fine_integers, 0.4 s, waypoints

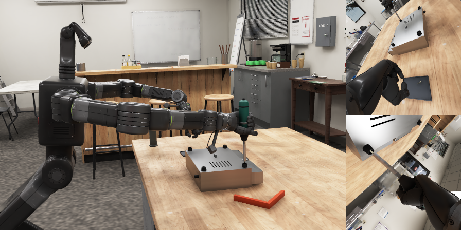R 733 -304 986, 93 -35 -8, 33 92 -19, 0, tips 37 66 101, 19 34 73, 5 32 73, -9 28 70, -20 27 69. L 586 193 840, 0 -1 -100, -47 88 -1, 4, tips 18 -33 106, 18 -61 108, 6 -43 74, -10 -40 66, -21 -39 59. Base. Camera 179 -1571 1303, 17 97 -19, 98 -18 -4
73272,-30363,98602,1394,16650,-4181,0,3659,6557,10128,1942,3405,7329,537,3246,7311,-864,2787,7001,-2030,2733,6916,58577,19262,83962,-7612,30476,-143,375,1769,-3346,10612,1807,-6093,10769,631,-4349,7387,-987,-4023,6594,-2089,-3942,5944,0,0,0

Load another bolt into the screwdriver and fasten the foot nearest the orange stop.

73273,-30343,98538,1393,16721,-4173,0,3460,7358,9628,2160,4407,5330,542,4446,5510,-1031,4190,4917,-2268,4121,4814,58581,19251,83956,-7611,30477,-142,348,1773,-3353,10659,1803,-6066,10802,628,-4375,7396,-991,-4048,6527,-2159,-3939,5884,-16,17,3
